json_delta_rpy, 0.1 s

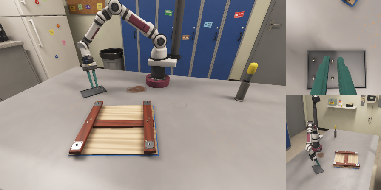R 242 -357 54, 27 26 -93, 71 -70 1, 15. Camera 867 158 434, -81 -26 -52, -29 96 -2

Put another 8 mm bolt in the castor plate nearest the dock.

{"arm": {"position": {"x": -5.0, "y": -6.4, "z": -3.2}, "rotation": {"roll": -2.5, "pitch": 2.2, "yaw": 0.4}, "grip": 0.18}}
